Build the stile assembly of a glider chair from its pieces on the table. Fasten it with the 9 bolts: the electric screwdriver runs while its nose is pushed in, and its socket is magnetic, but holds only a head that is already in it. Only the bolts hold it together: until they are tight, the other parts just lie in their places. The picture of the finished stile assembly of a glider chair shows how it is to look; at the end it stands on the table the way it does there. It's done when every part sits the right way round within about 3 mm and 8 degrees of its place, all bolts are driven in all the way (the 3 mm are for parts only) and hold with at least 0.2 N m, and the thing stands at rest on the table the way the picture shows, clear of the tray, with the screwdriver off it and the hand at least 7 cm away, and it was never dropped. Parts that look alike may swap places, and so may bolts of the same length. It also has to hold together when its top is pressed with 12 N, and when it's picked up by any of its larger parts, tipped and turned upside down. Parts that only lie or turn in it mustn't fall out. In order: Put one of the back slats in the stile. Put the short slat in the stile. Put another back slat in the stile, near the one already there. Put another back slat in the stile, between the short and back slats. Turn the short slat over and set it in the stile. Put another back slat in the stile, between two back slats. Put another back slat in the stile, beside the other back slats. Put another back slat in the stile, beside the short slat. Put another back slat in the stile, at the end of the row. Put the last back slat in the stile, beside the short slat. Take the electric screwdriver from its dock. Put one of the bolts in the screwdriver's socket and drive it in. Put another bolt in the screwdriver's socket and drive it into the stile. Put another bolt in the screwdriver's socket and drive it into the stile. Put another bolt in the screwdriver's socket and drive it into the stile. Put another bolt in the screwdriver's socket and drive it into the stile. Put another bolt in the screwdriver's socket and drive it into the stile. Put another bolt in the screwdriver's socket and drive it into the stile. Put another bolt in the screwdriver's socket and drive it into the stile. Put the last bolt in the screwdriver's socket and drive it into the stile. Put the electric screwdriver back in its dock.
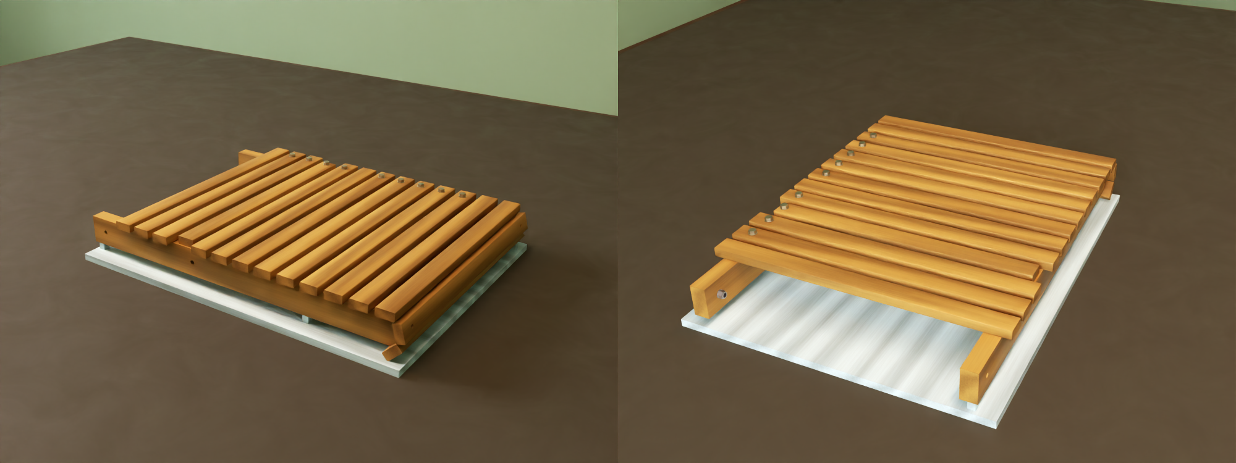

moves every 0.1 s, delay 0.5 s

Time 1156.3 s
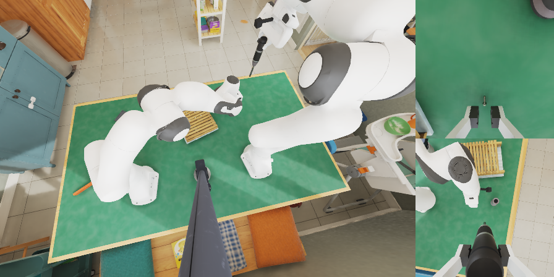C569 R565619420463592485463500593036e579557308 L533716389500600500591500542016e461606315

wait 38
L500502500500500500497
L499507500500500500509
L499511500
L499511500500501500497
L500508500
L500505500
L500503500
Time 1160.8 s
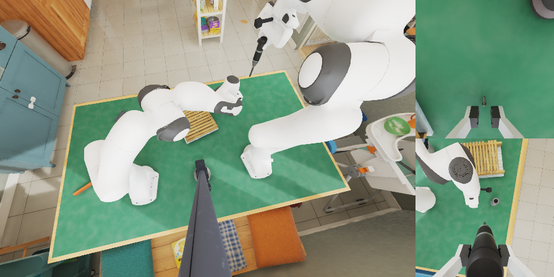C569 R565619420463592485463500593036e579557308 L533717389500600499591500541013e461607315

L500503500500500500497
hold
L500501500500500500504
hold
hold
